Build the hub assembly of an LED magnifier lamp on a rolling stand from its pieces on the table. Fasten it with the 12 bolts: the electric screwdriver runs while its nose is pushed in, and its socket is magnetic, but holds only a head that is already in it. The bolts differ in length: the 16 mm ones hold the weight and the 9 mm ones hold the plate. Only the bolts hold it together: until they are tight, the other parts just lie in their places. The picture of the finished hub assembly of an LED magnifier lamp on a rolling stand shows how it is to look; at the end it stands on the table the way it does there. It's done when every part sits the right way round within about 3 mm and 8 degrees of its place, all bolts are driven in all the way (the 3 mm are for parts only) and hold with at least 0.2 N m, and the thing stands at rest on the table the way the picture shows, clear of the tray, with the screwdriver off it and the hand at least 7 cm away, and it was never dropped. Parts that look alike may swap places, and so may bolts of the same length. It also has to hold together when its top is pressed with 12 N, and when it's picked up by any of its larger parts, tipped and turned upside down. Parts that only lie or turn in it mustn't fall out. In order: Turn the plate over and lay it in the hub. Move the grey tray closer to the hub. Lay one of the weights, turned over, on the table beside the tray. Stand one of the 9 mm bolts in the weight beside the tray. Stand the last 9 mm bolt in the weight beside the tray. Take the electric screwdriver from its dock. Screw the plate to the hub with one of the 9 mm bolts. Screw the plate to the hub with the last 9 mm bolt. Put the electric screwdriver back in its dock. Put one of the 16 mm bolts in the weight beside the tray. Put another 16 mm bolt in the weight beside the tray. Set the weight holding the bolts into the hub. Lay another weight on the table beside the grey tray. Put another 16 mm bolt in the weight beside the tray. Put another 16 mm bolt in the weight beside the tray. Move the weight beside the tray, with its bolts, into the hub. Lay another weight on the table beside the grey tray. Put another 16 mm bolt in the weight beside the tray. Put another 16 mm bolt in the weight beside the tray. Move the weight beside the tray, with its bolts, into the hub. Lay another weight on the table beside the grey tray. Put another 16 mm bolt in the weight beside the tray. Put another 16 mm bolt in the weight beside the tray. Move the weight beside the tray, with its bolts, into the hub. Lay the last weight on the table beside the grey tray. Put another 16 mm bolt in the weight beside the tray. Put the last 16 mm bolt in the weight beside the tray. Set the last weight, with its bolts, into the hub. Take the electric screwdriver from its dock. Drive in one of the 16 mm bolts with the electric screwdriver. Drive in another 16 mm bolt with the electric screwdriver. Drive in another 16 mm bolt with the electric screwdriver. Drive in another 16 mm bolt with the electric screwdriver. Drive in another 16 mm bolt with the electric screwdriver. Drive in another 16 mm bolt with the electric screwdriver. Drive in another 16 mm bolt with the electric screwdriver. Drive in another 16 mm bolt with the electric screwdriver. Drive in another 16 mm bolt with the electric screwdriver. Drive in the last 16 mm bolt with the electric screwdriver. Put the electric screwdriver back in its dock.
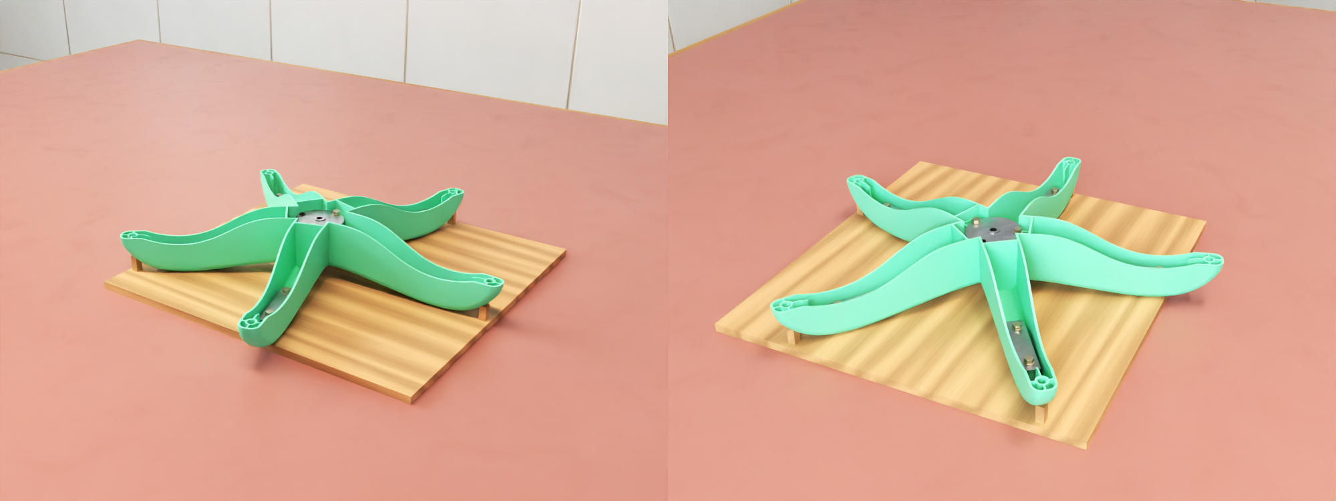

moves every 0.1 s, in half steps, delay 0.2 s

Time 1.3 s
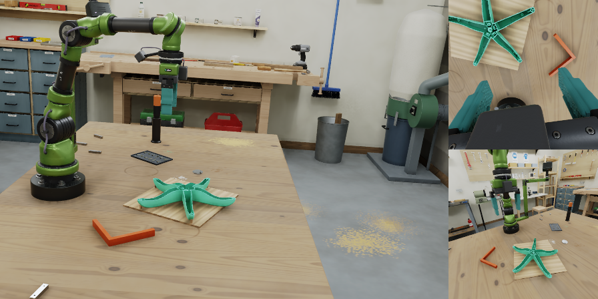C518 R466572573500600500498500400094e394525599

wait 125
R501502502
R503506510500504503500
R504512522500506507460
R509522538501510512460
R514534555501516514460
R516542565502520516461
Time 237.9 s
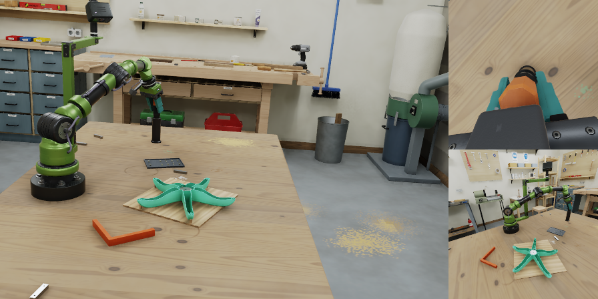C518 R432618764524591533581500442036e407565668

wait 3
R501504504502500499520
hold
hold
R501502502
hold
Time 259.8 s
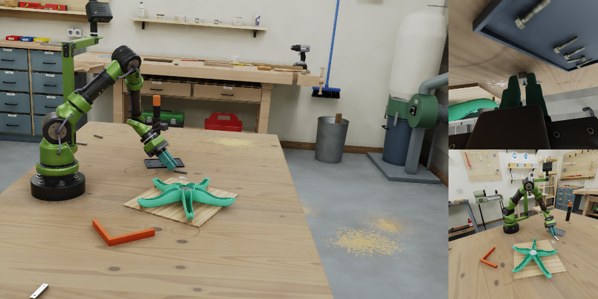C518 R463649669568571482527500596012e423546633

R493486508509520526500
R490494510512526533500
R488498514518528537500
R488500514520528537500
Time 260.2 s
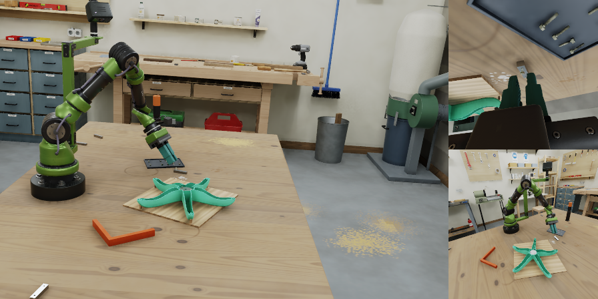C518 R461644670555580478537500593012e423543627

R488500514523528538500
R488498517525530536500
R489498518525530534500e533526458
R492500519528528531500
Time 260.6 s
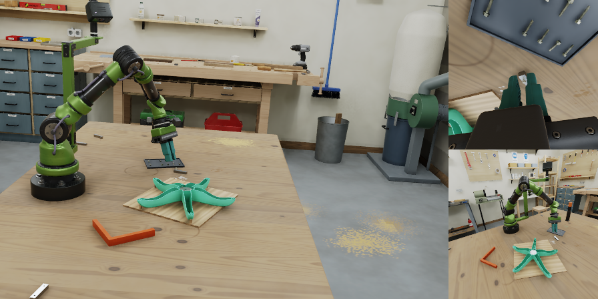C518 R459644673526595483556500583012e428546620

R492500519530530530500
R491498522532530529500
R491498522532528526500
R491498522534528525500
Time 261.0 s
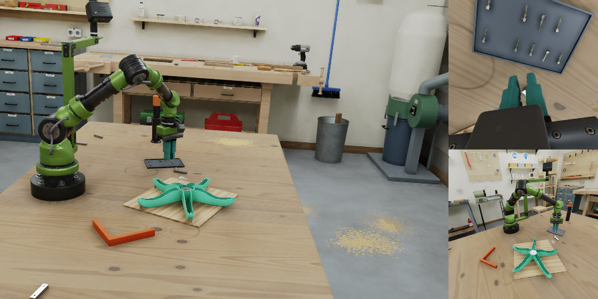C518 R456644678497600504576500566012e436553607

R491498522535530524500
R494496522537530520500
R498496521536528518500
R499502518534524515500
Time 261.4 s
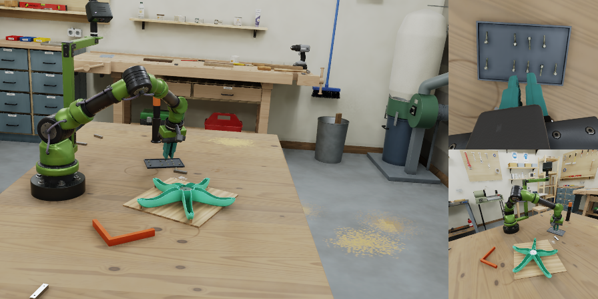C518 R455643682484594529587500549012e439558598

R499510516527518510500
R500516510518514507500
R499518506511508504500
R498518501
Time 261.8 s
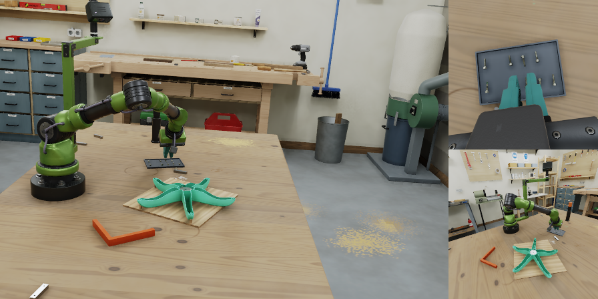C518 R454644686482582554595500532012e441567587

R500512500
R500506500
hold
hold
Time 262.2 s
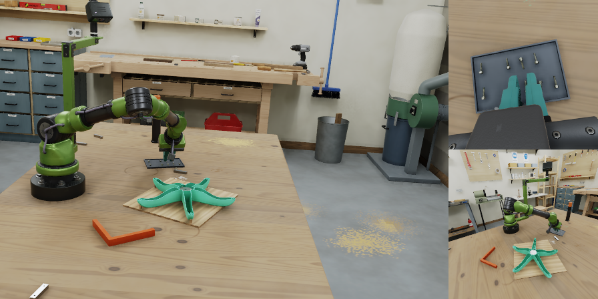C518 R454647687482579559596500529012e442570585

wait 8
R500502500
R500508500
R500514500
R500516500
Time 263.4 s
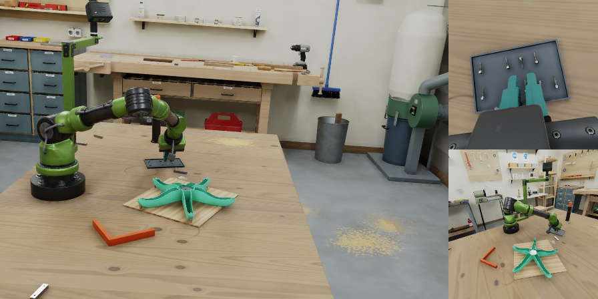C518 R454648687482579559596500529012e442570585

R500514500
R500510500
R502508499
hold
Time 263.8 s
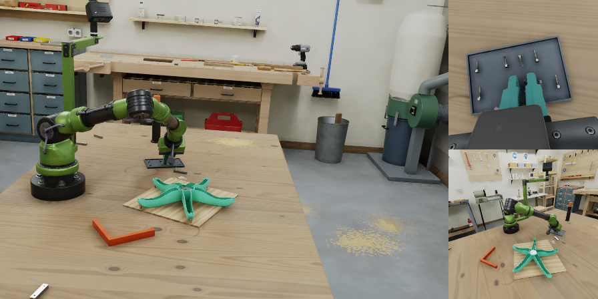C518 R454651687482579559596500529012e443572586

hold
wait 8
R500502497
R502502496500500500488
R500500497
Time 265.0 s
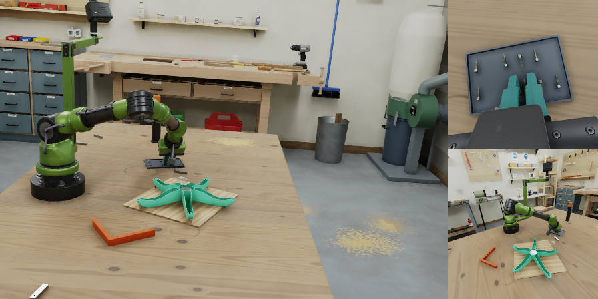C518 R454651687482579559596500529012e443572586

hold
hold
hold
hold
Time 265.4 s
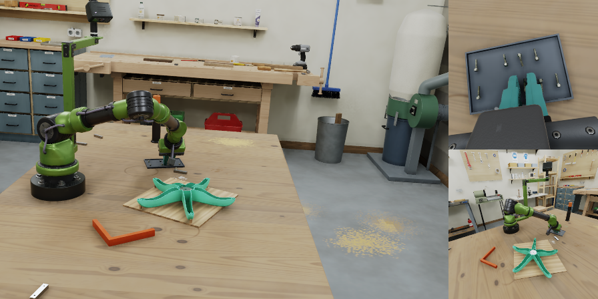C518 R454651686482579559596500529009e443572585

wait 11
R500496500
R500488500
R502478499497502500500
R505470496493502498500e490476503
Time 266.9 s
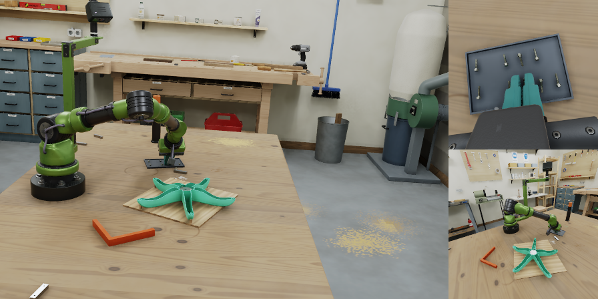C518 R454651686482579559596500529006e443572585

R509468496485506496500
R515472494475510494500
R520480490467512492500
R525486486458516491500
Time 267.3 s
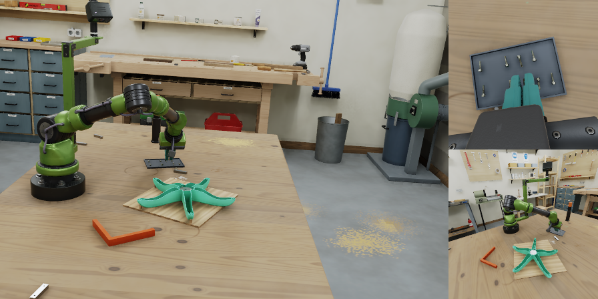C518 R455645686485582555596500527006e441566587

R528490484454518492500
R528492484454518492500
R527496482452518493500
R527496482452518496500
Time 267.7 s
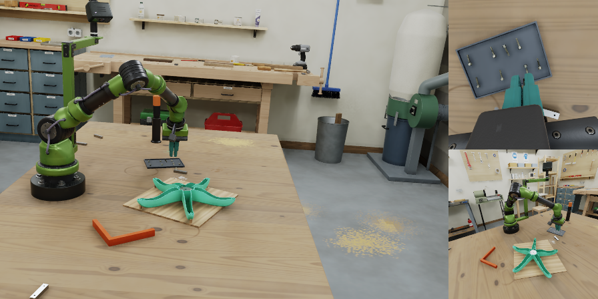C518 R461641683495596529599501515006e435552602

R524498482453520498500
R522500483452518499500
R522502483451518502500
R521504482452518503500
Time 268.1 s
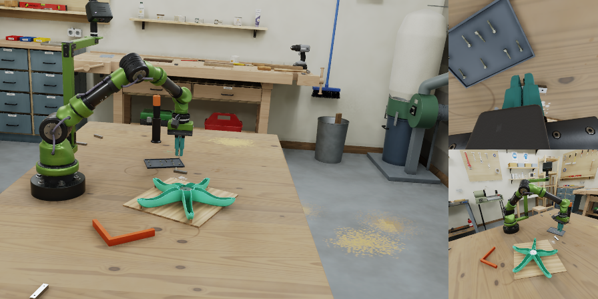C518 R466640679500600493600501500006e433551620

R520508480454518505500
R517510482452518506500
R516514485456518508500
R514516489463516508500
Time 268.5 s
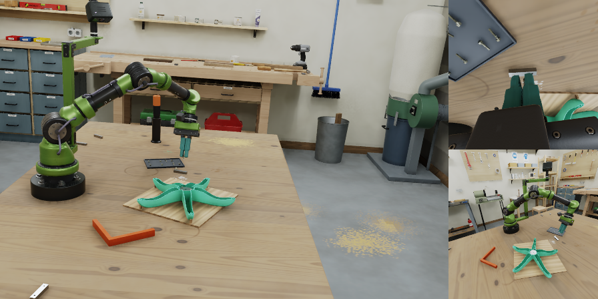C518 R471641675494591458599500486006e433561639

R510520493472512506500
R505522496481506504500
R503520498490504503500
R502514499
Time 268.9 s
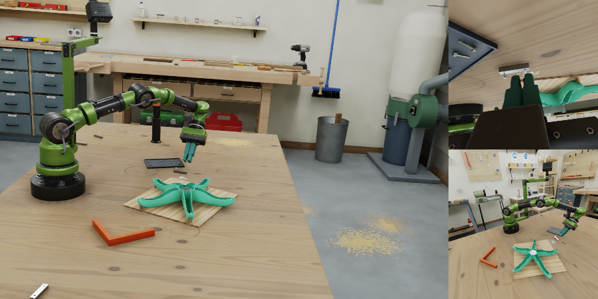C518 R474645672483575436597500474006e432582655

R500508500500500500500
hold
hold
hold
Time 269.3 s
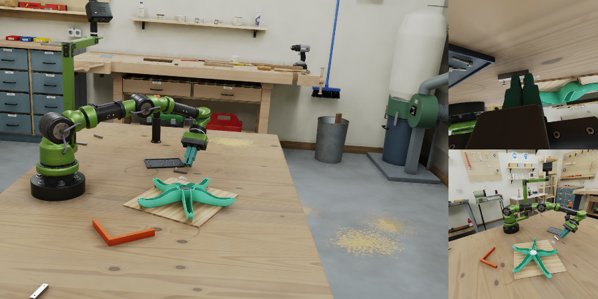C518 R475648672481571433596500473006e431589658

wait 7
R500500497
R497500492
R495502486
R496502481
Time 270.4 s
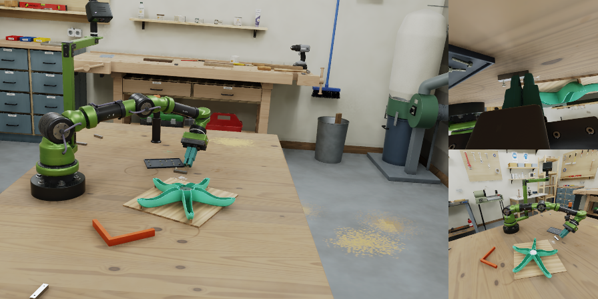C518 R475648672481572433596500473006e432587657

R496504481
R496506488
R498508491
R499508496
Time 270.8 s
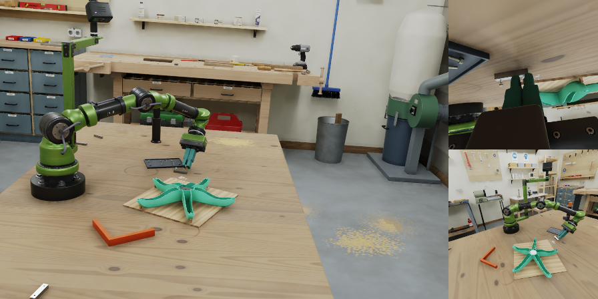C518 R474649668481572433596500473006e433582654

R500508500
R500506500
hold
R500500500
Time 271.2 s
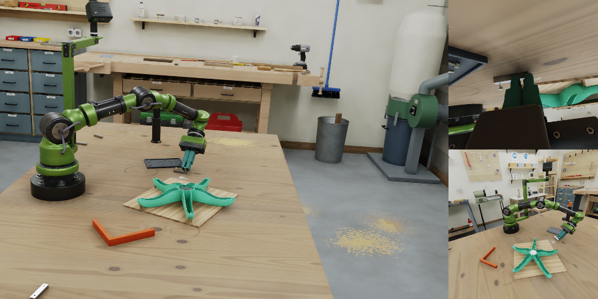C518 R473650667481572433596500473006e433582653

hold
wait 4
R500502500
R500504500500500500515
R500502500500500500506
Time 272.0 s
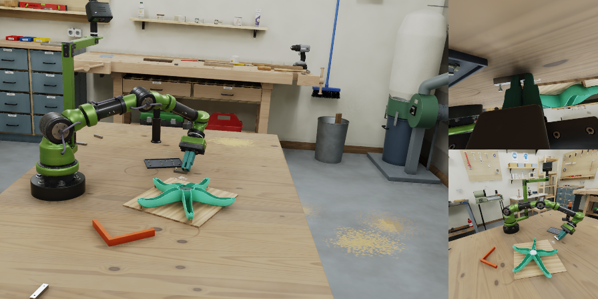C518 R473651667481572433596500473006e433582653

hold
R500500500
hold
hold
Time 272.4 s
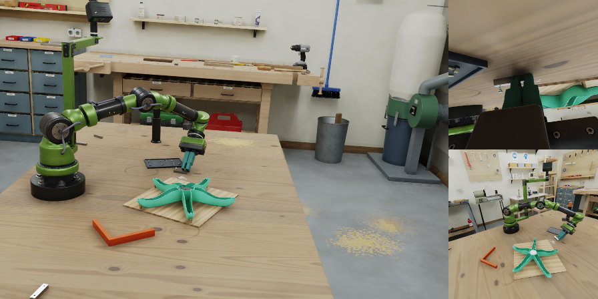C518 R473651667481572433596500473013e434583653

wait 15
R500496500
R500492500
R500484500
R500476500502504499500
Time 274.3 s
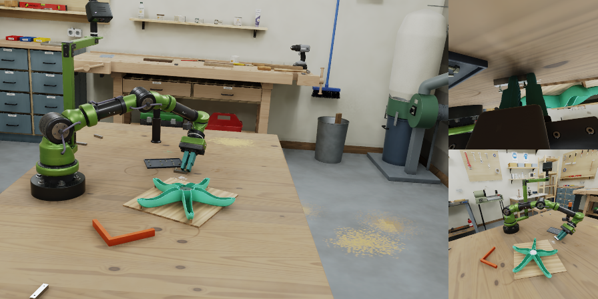C518 R473651667481572433596500473012e434582653

R497472500503512498522
R496476498504520499500
R495484496509530498500e515492476
R495494496509538496500
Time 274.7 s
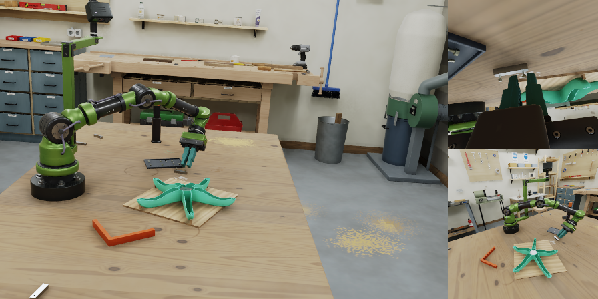C518 R473646667479573435595499469012e433579652

R495498496510544493500
R497502500511546492500
R498502501511548492500
R498502501510548493500
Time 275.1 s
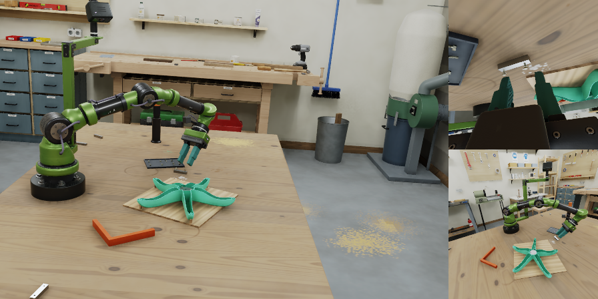C518 R472644666465578447583499444034e437577647

R500502500508546491500e517480450
R502502499509546488500
R502504499506548488500
R500504500506548488500
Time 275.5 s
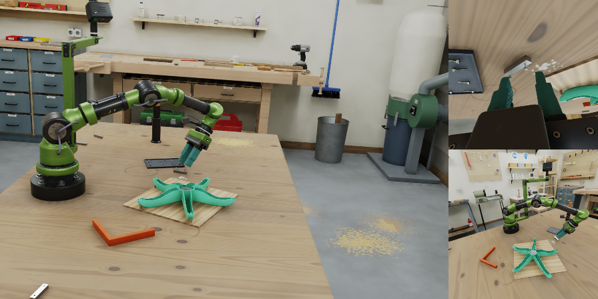C518 R472645667455584468558500419034e440574637

R500504500505546486500
R503502498503546488500
R503502498503548488500
R505502496500548487500
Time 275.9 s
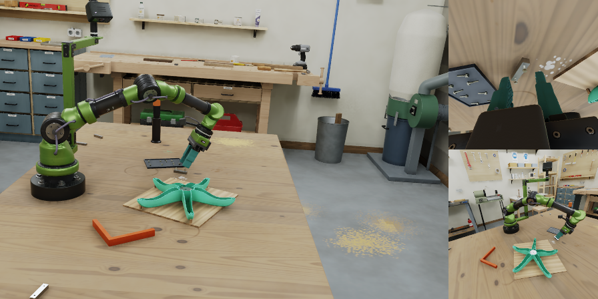C518 R472645666456589488525500403034e441567626

R505502496499544488500
R503504498499540488500
R502502499498532491500
R503500498498520494500
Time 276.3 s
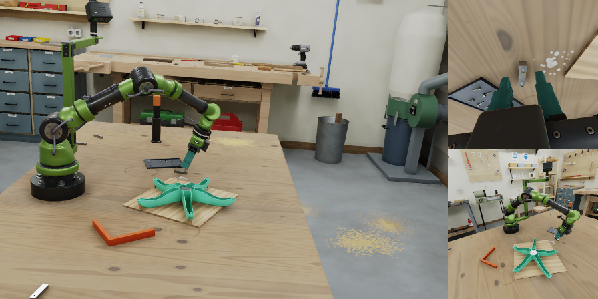C518 R473646666463593503490500400034e439560619

R502500499500510497500
hold
R500502500500502500500
hold
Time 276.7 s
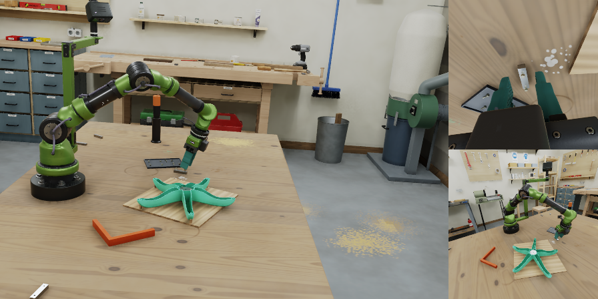C518 R473646665469595509473500404034e437556617

hold
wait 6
R500500500500500500490
R500504500
R500510500
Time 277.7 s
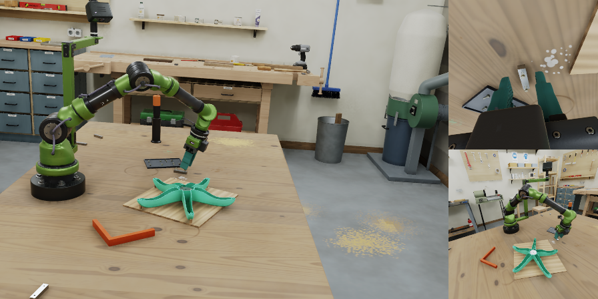C518 R473647665469595509472500404034e437556617

R500516500
R500520500
R500518500
R500516500
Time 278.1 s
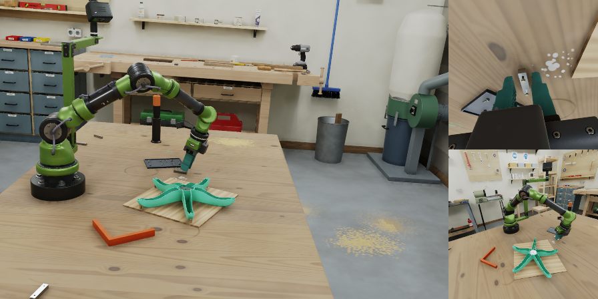C518 R473649665469595509472500404024e438557617

R500512500
R500508500
hold
hold
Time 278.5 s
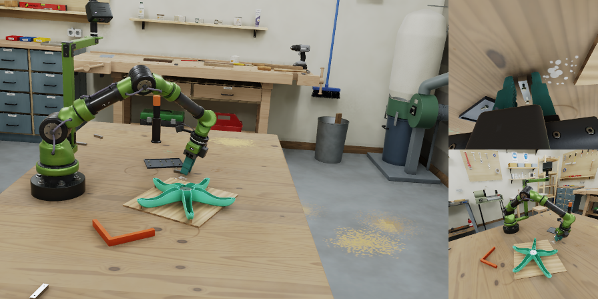C518 R473652665469595509472500404024e439559617

hold
hold
hold
hold
R500500500500500500476
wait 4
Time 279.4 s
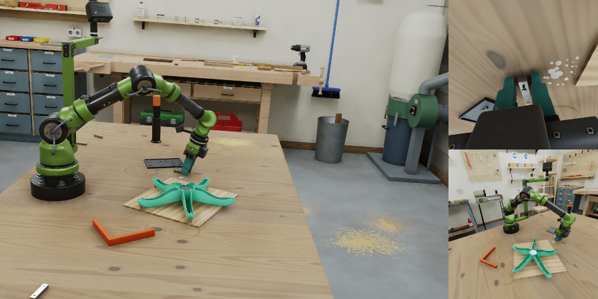C518 R473653665469595509472500404018e439559617

hold
hold
hold
hold
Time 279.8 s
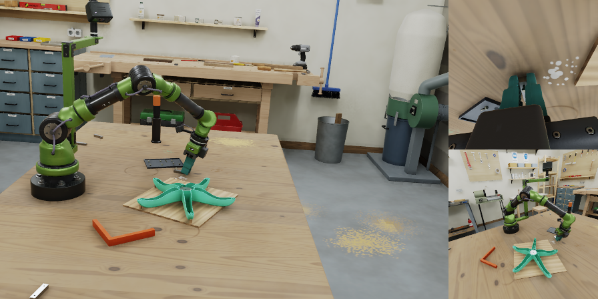C518 R473653665469595509472500404011e439559617

hold
hold
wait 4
R500498500
R500492500
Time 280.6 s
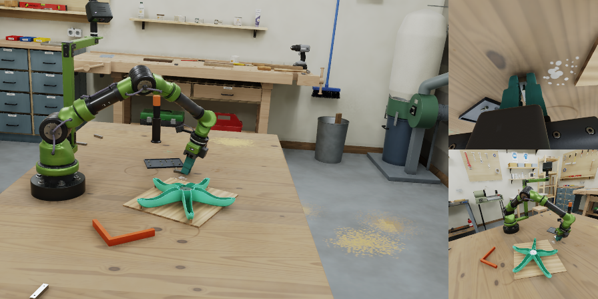C518 R473653665469595509472500404011e439559617

R500484500e498494494
R498472501
R500464497
R504460492499498498500
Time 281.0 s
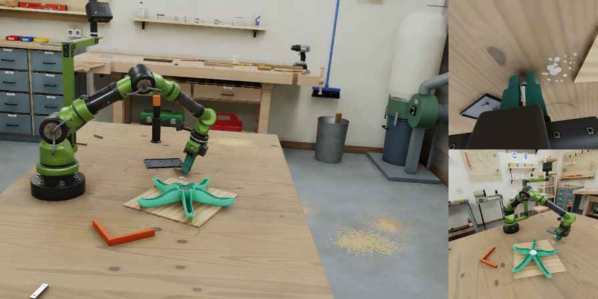C518 R473650665469595509472500404011e439558617

R508458481
R512460463499498496500
R519464446498496494500
R527468432497496492500
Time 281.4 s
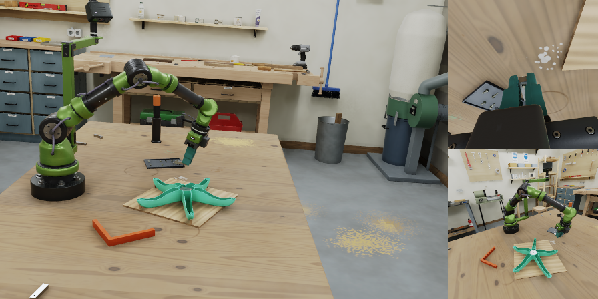C518 R475641662471595508473500404011e436554615

R531472422497496490500
R532476416497494490500
R534480415497494490500e487486462
R535480414496496488500
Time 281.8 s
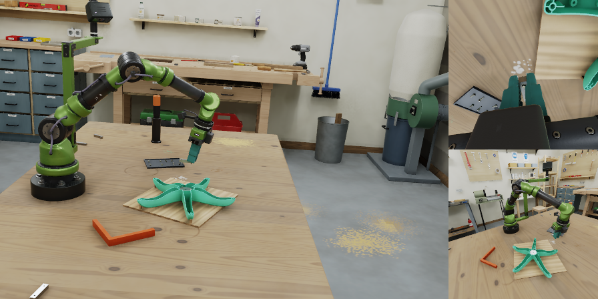C518 R481634647477597506476500403011e432548609

R534484412496494488500
R534486412497494490500
R532490413497496490500
R532494413499496488500
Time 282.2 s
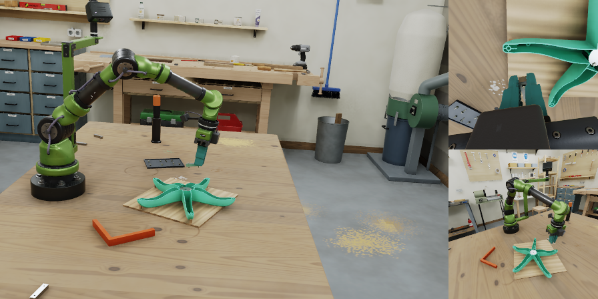C518 R488630627486599503481500402011e429545601

R532498413498494487500
R532500416496494488500
R529504426497496490500e500510467
R524510439500496493500
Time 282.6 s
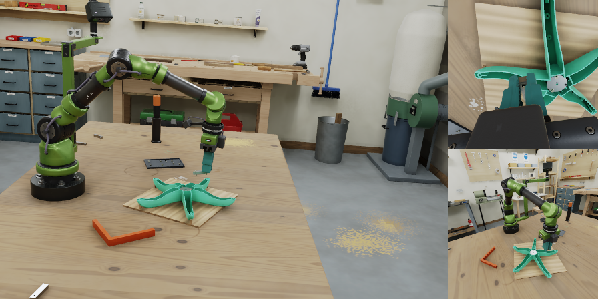C518 R495629608494600501485500401011e427545594

R516512458499498496500
R509510476499498496500
R504508489
hold
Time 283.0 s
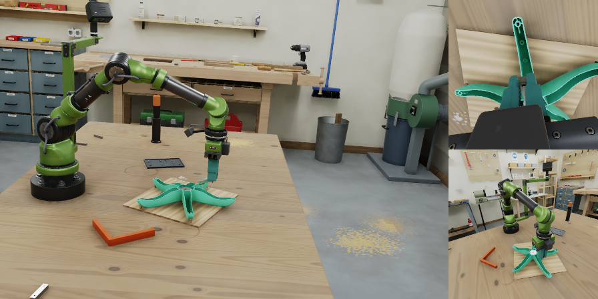C518 R500631596499600500487500401011e428547589

hold
hold
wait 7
R504504499
R510510500
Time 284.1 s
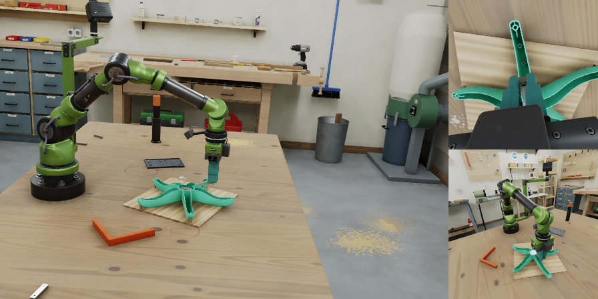C518 R500632595500600500488500401011e428547588

R518518497
R525524494
R524528495
R518528497
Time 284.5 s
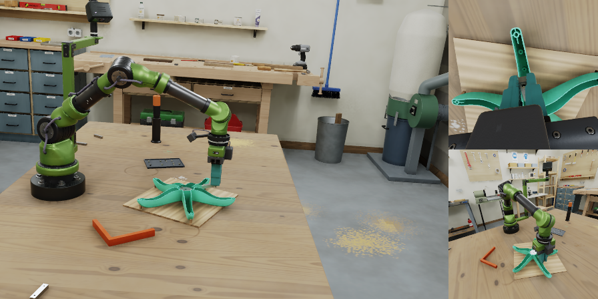C518 R503635595500600500487500401011e430550588

R510526500
R506524501
R503520500
R502514499
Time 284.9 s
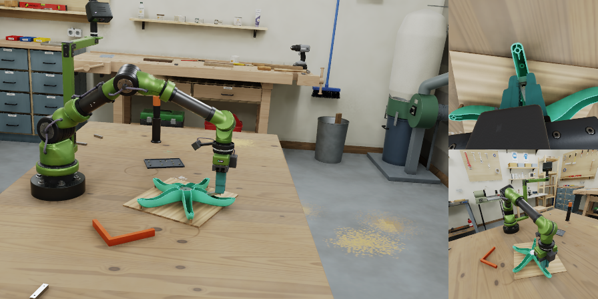C518 R507642594500600500488500401011e435555588

R502510499
R502508499
R503506500
R501504502
